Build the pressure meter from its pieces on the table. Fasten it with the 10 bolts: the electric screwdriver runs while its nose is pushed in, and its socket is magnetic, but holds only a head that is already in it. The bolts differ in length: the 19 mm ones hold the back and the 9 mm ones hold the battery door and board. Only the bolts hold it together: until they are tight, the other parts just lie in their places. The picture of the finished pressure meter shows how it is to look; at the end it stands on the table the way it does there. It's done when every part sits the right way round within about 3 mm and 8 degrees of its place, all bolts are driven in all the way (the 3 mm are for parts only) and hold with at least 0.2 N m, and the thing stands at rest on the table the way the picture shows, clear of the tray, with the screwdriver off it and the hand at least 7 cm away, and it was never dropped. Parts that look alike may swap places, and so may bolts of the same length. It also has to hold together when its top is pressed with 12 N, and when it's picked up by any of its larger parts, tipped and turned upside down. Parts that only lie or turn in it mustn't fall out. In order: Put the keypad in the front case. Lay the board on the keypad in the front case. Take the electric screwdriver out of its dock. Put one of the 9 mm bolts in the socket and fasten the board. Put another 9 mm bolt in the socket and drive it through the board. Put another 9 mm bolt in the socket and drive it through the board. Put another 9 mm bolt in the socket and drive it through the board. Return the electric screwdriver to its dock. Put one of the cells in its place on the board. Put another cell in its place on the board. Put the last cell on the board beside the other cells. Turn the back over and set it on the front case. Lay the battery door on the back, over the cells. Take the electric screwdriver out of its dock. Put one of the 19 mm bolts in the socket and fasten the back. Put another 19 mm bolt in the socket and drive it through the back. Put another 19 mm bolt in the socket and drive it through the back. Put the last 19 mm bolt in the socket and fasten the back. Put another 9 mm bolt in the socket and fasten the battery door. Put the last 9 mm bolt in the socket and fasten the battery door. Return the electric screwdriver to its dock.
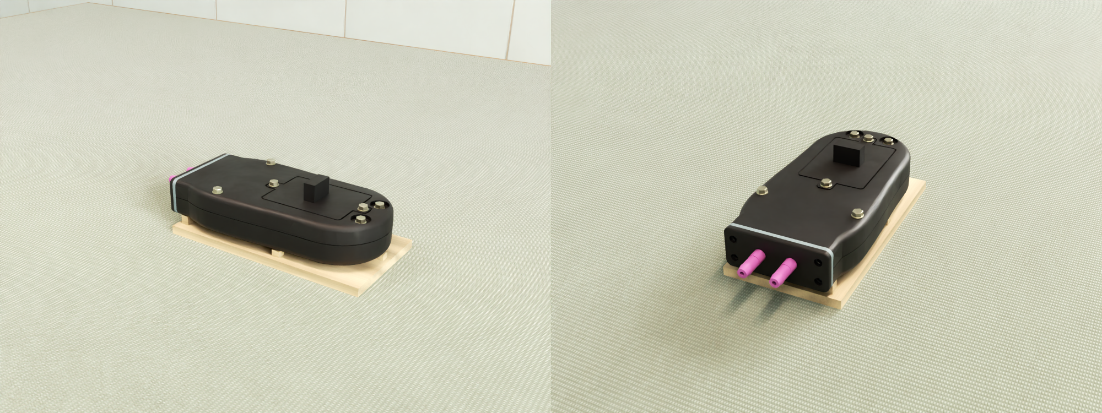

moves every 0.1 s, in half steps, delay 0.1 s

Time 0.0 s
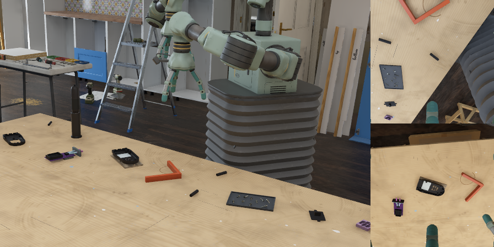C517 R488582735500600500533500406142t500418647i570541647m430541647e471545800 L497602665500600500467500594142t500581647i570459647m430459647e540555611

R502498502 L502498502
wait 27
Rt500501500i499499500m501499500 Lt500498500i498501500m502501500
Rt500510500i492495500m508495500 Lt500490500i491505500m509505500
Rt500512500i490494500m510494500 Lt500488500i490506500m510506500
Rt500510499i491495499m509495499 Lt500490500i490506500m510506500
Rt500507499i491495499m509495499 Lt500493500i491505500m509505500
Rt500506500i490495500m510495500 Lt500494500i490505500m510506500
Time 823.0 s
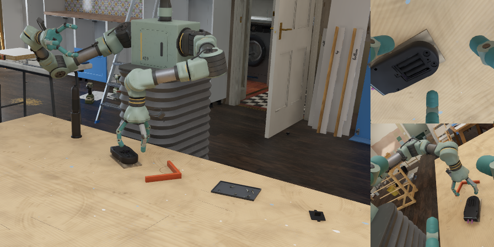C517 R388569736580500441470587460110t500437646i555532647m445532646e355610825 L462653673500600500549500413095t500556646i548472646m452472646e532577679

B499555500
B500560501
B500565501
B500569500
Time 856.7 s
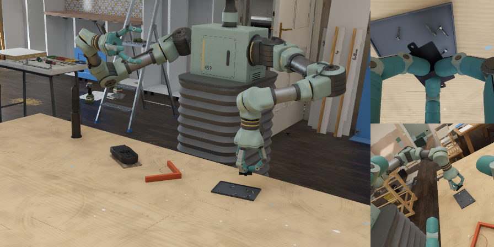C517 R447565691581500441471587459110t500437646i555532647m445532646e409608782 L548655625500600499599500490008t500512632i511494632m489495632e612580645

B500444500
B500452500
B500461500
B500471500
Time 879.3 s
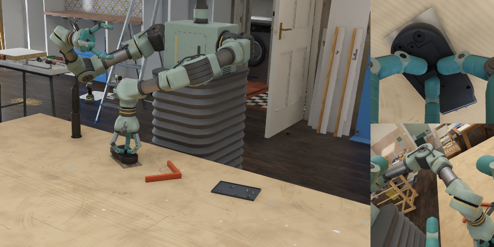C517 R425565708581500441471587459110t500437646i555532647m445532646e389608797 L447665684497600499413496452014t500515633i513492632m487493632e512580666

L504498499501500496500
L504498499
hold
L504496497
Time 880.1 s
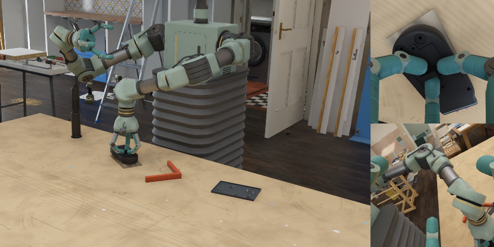C517 R425565708581500441471587459110t500437646i555532647m445532646e389608797 L447665683499600499412499452014t500515633i513492632m487492632e512580667

L501498504
L501500506
L503500506
L507500505
L509500504
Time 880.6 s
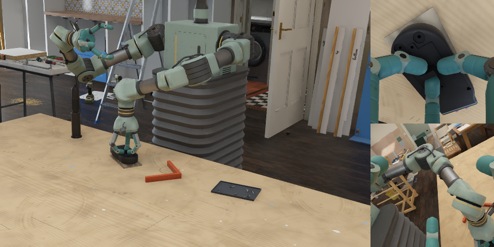C517 R425565708581500441471587459110t500437646i555532647m445532646e389608797 L447665684499600499412499452014t500515633i513492632m487492632e511580667

L509498504
L507498505
hold
L503496504
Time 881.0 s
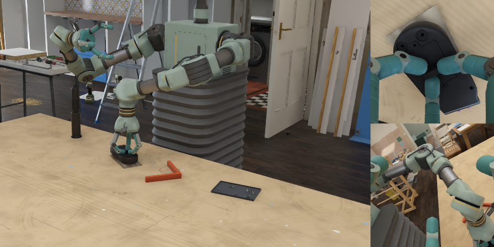C517 R425565708581500441471587459110t500437646i555532647m445532646e389608797 L448665685499600499412499452014t500515633i513492632m487492632e512581666

L498496500
L494496501
hold
L494498501
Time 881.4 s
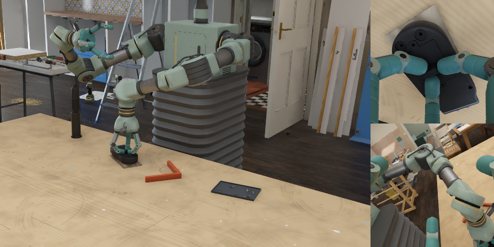C517 R425565708581500441471587459110t500437646i555532647m445532646e389608797 L447665685499600499412499452014t500515633i513492632m487492632e511580667

hold
hold
L502498500
L506498499t500503500i503498500m497498500
L506488499t500504500
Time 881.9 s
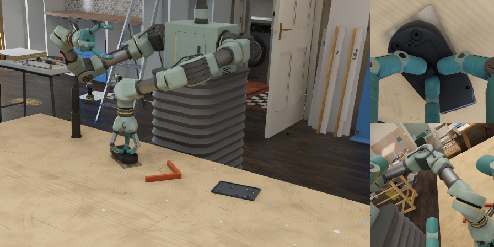C517 R425565708581500441471587459110t500437646i555532647m445532646e389608797 L446665685499600499412499452015t500515633i514492633m487492632e511581667

L508478498
L504462499t500506500i505497500m494497500
L502450500t500503500i502499500m497498500
L500448500t500510501i509495500m491495500
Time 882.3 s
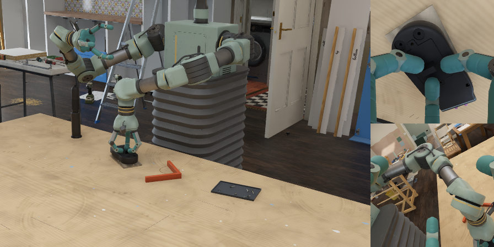C517 R425565708581500441471587459110t500437646i555532647m445532646e389608797 L447662684499600499412499452026t500521633i518489632m482490632e511578666

L500452500t500512503i514492507m486492507
L502466502t500514506
L502478502
hold
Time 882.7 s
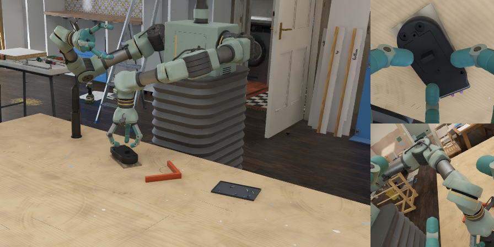C517 R425565708581500441471587459110t500437646i555532647m445532646e389608797 L447656684499600499412499452055t500535638i531482639m469482639e512574666

Lt500503502
Lt500501500
Lt500499500
Lt500499499
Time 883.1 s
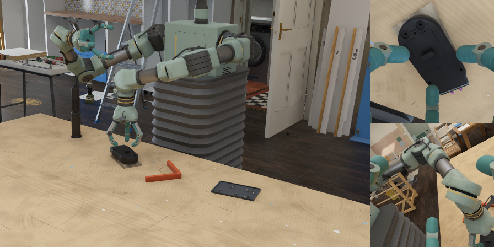C517 R425565708581500441471587459110t500437646i555532647m445532646e389608797 L447655684499600499412499452059t500538640i532481639m467481639e512574666

hold
hold
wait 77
B500496500
B500486500
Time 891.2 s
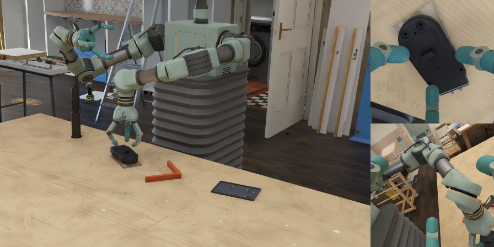C517 R425565708581500441471587460110t500437646i555532647m445532646e389608797 L447655684499600500412499452059t500538639i532481639m467481639e511574666

B501471500
B501458499
B501448499
B501443499
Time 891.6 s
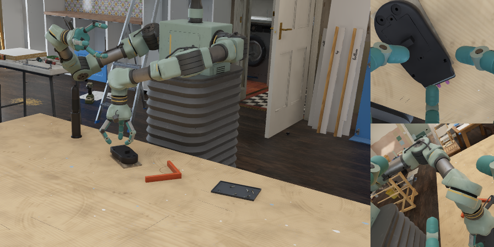C517 R412565716581500441471587460110t500437646i555532647m445532646e377608806 L434655693499600500412499452059t500538639i532481639m467481639e499574675

L500498502500500500500 B501443499
B501449499
B501459499
B501471500
